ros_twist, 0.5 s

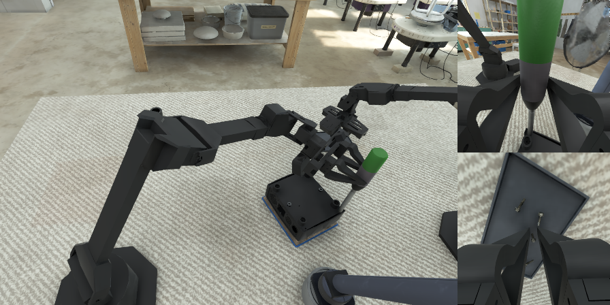R 465 -228 16, 1 -3 -100, -88 -48 1, 10. L 169 -87 207, -75 -64 -16, -65 76 0, 32. Camera -121 261 625, 67 -13 -73, -14 -99 5

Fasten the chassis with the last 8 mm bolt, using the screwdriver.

right_twist: {linear: {x: 0.002, y: 0.001, z: -0.001}, angular: {x: 0.00, y: -0.01, z: 0.00}}
right_gripper: {position: 0.000}
left_twist: {linear: {x: 0.047, y: -0.013, z: 0.077}, angular: {x: 0.02, y: 0.01, z: 0.20}}
left_gripper: {position: 0.028}
